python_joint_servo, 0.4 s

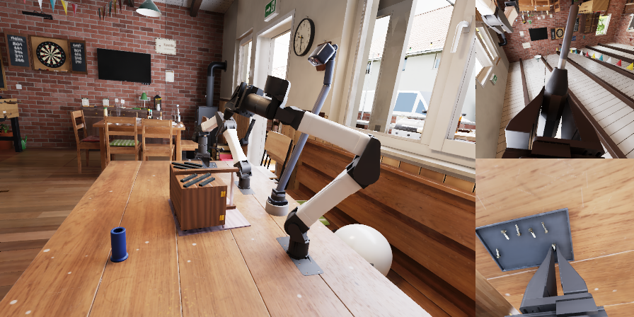R joints -65 37 80 63 90 -61, 197 -681 16, 0 0 -100, 6 100 0, 8. L joints 36 -38 112 4 59 -9, 254 54 442, 36 -92 18, 88 40 26, 34. Camera 474 923 483, -28 -93 -24, -96 27 7
right.servo_j([-1.130, 0.645, 1.389, 1.108, 1.570, -1.069])
right.gripper.move(0.008)
left.servo_j([0.637, -0.666, 1.955, 0.074, 1.024, -0.160])
left.gripper.move(0.034)

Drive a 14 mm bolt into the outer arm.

right.servo_j([-1.130, 0.636, 1.389, 1.101, 1.570, -1.069])
left.gripper.move(0.023)
